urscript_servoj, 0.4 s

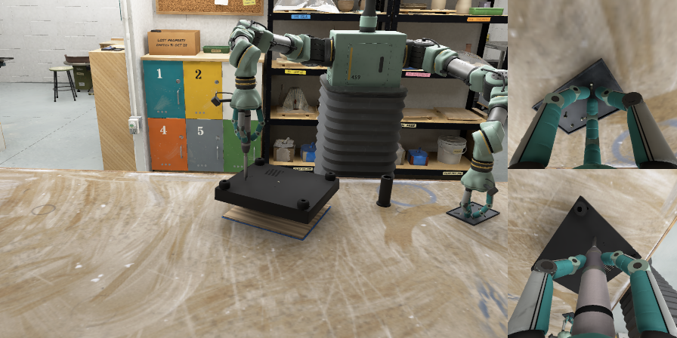R joints 111 47 -125 61 -95 95 -6, 583 -450 250, 2 3 -100, -97 26 -1, 23, tips 0 -18 145, 20 11 146, -15 8 146. L joints 81 32 -111 65 -108 74 -46, 590 266 18, 1 0 -100, 51 -86 0, 11, tips 0 14 147, 11 -6 147, -12 -7 147. Torso joints 378. Base. Camera 1805 -383 641, -93 -3 -38, -4 100 1
servoj([1.9370, 0.8139, -2.1778, 1.0592, -1.6662, 1.6658, -0.1089]) # right
rq_move(214) # right
set_thumb([0.000, -0.018, 0.145]) # right
set_index([0.020, 0.011, 0.146]) # right
set_middle([-0.015, 0.008, 0.146]) # right
servoj([1.4075, 0.5503, -1.9288, 1.1365, -1.8836, 1.2992, -0.7968]) # left
rq_move(236) # left
set_thumb([0.000, 0.014, 0.147]) # left
set_index([0.011, -0.006, 0.147]) # left
set_middle([-0.012, -0.007, 0.147]) # left
set_torso([0.378])
set_base([0.000, 0.000, 0.0000])

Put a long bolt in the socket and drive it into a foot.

servoj([1.9221, 0.8141, -2.1728, 1.0616, -1.6657, 1.6509, -0.0986]) # right
rq_move(216) # right
set_thumb([0.001, 0.010, 0.127]) # right
set_index([-0.021, -0.012, 0.112]) # right
set_middle([0.022, -0.007, 0.117]) # right
servoj([1.4017, 0.5490, -1.9299, 1.1316, -1.8841, 1.2960, -0.7977]) # left
rq_move(255) # left
set_thumb([0.000, 0.005, 0.147]) # left
set_index([0.004, -0.002, 0.147]) # left
set_middle([-0.005, -0.003, 0.147]) # left
set_base([0.000, 0.000, 0.0004])
